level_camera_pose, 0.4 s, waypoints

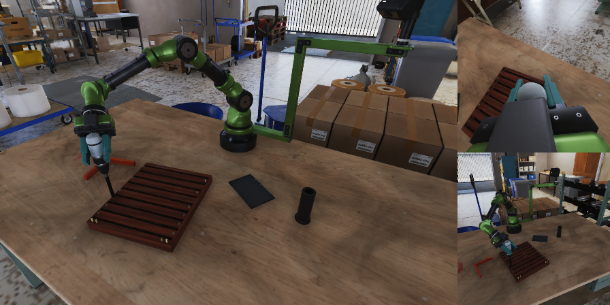R -358 381 554, 21 58 -79, -97 1 -25, 41. Camera 586, 0 54 84, 100 -1 0
R411595389521558421403501475041

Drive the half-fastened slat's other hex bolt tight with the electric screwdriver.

R411596389521558421403501475032
